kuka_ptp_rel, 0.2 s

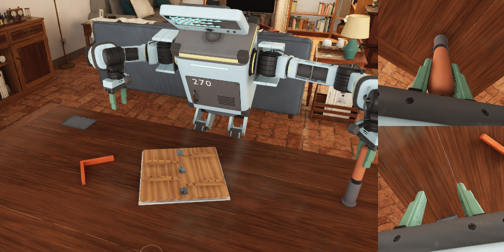R joints 113 68 -67 122 -84 105 -25, 423 -323 187, 0 1 -100, 99 -17 0, 54. L joints 130 73 -90 67 -91 99 -70, 499 622 181, 0 0 -100, -90 -44 0, 32. Torso joints 352. Base. Camera 1483 381 784, -82 -30 -50, -34 94 1

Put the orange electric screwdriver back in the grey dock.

L: GRIP(0.4)
